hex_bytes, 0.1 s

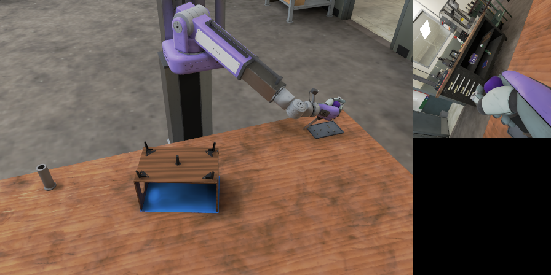R 562 866 1268, 61 4 79, 75 31 -59, 0, tips 36 66 101, 19 31 73, 5 29 74, -8 26 69, -20 27 69. Base. Camera 1031, -2 64 77, 100 3 0

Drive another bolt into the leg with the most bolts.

7ED88C80F74C7EC891FFF800800800800800800800800800800800800800800800800800800
